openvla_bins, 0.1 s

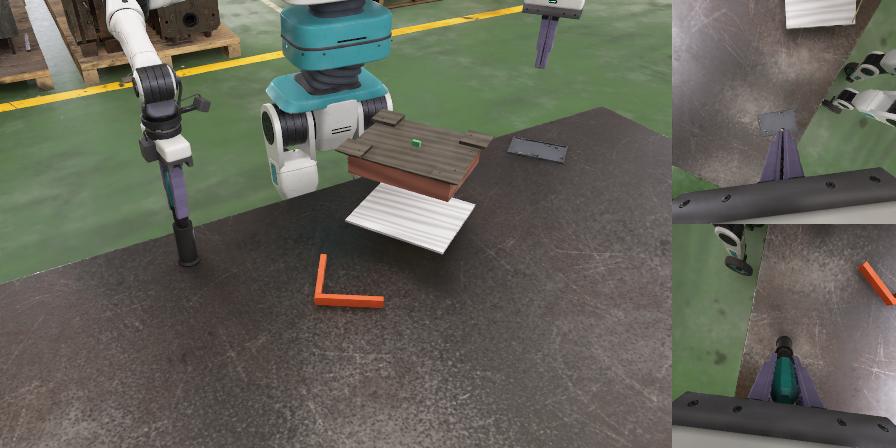R -312 -33 1169, 0 81 59, 56 49 -67, 27. L 505 -398 1450, 1 80 60, -91 -25 34, 2. Base. Camera 802, 0 -81 -59

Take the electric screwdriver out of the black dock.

128 125 126 128 128 128 34 128 128 128 128 128 128 0 128 128 128
